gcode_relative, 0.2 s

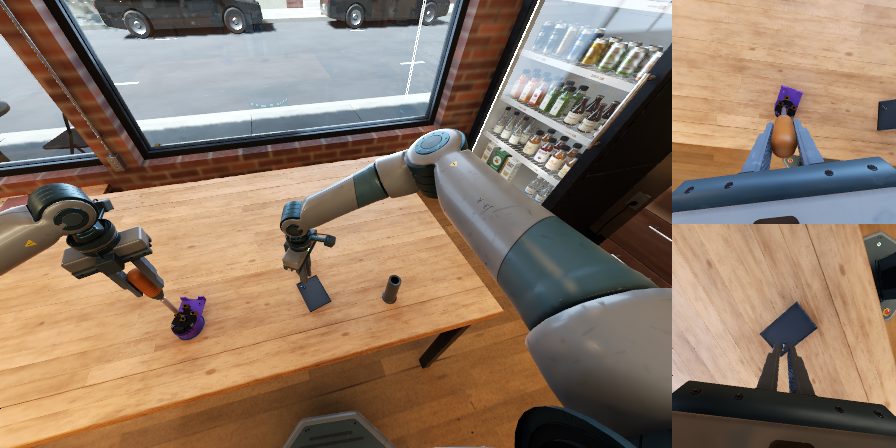R 571 34 86, 0 0 -100, -89 45 0, 14. L 497 405 232, 0 0 -100, 38 -93 0, 34. Base. Camera 136 -7 777, 68 -9 -73, -13 -99 0

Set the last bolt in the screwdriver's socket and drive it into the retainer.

T1 G91 G1 X0.2 Y-0.1 Z-0.7
T2 G91 G1 X0.0 Y0.0 Z0.0 A0.0 B0.0 C0.0 S24.4
